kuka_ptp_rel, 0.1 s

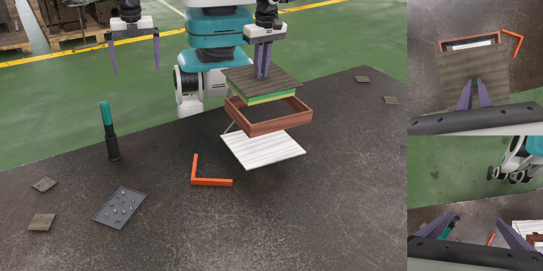R joints 86 77 -73 118 -84 103 -139, 371 -364 273, 0 0 -100, 0 100 0, 128. L joints 100 15 -93 83 -81 91 78, 481 36 262, 0 0 -100, 18 -98 0, 14. Torso joints 400. Base. Camera 1500 -374 802, -79 17 -59, 21 98 0

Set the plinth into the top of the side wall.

L: PTP_REL {A1 -0.31, A2 -0.71, A3 -0.09, A4 -2.35, A5 0.15, A6 0.38, A7 -1.62}
L: GRIP(12.6)
